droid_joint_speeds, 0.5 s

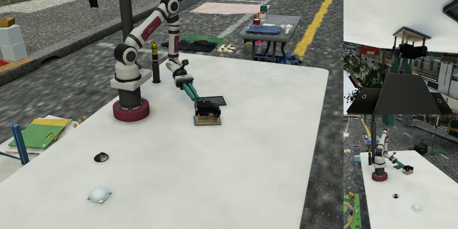R joints -63 50 134 -101 82 -22, 289 81 854, 71 -62 -34, 64 77 -5, 11. Camera 815 -1242 1535, -39 79 -47, 91 42 -4

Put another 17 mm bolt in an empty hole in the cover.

[0.04, -0.18, -0.33, 0.53, -0.05, -1.15, 0.86]
